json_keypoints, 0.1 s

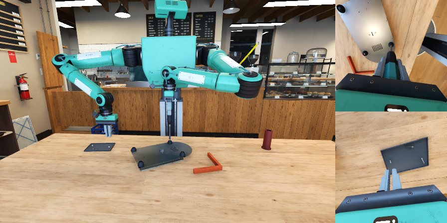R 309 -338 77, 0 0 -100, 2 -100 0, 7. L 294 15 213, 0 0 -100, -100 0 0, 28. Base. Camera 1146 82 431, -97 -9 -24, -9 100 -1
{"right": {"points": [308.4, -337.9, 196.7, 308.3, -324.2, 76.7, 309.0, -351.4, 76.7]}, "left": {"points": [293.9, 15.2, 333.2, 269.8, 14.8, 213.3, 317.3, 15.0, 213.2]}, "base": [0.0, 0.0, 0.000]}

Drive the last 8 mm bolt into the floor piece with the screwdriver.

{"right": {"points": [308.4, -337.9, 196.7, 308.3, -323.5, 76.7, 309.0, -352.1, 76.7]}, "left": {"points": [294.3, 15.0, 330.5, 284.0, 14.7, 210.6, 304.0, 14.8, 210.5]}}
